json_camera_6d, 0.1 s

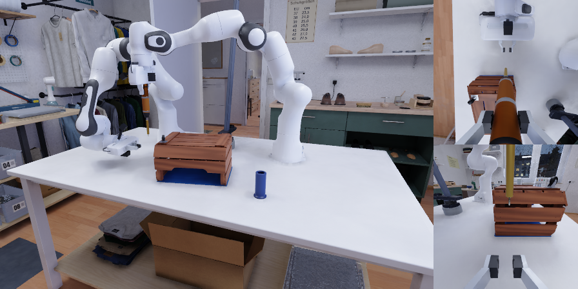R -388 11 1255, 98 10 -14, -17 29 -94, 18. L -327 -239 1162, 0 96 29, 17 -29 94, 31. Camera 468, -1 -96 -29
{"right": {"position": [-0.388, 0.011, 1.255], "rotation": [0.058, -0.953, -0.298, -0.167, 0.285, -0.944], "gripper": 0.018}, "left": {"position": [-0.327, -0.239, 1.162], "rotation": [-0.986, -0.048, 0.159, 0.166, -0.286, 0.944], "gripper": 0.031}}

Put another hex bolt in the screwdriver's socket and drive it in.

{"right": {"position": [-0.430, 0.006, 1.278], "rotation": [0.155, -0.948, -0.279, 0.037, 0.287, -0.957], "gripper": 0.014}, "left": {"position": [-0.285, -0.268, 1.149], "rotation": [-0.986, -0.045, 0.160, 0.166, -0.287, 0.943], "gripper": 0.000}}
